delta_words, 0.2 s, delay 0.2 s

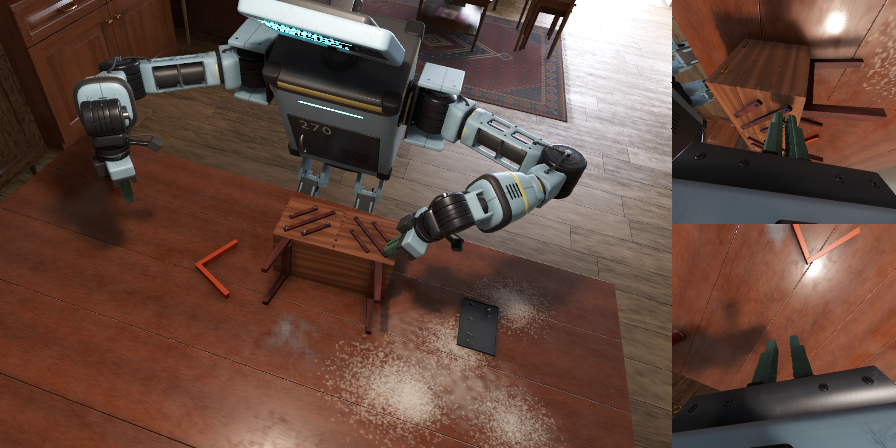R -406 783 791, 0 100 0, 51 1 -86, 18. L 211 835 724, -43 86 27, -42 8 -91, 6. Base. Camera 1019, 7 73 69, 100 -9 0

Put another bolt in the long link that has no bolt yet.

R right 0 L right 1 down 3 close 6 B500500500
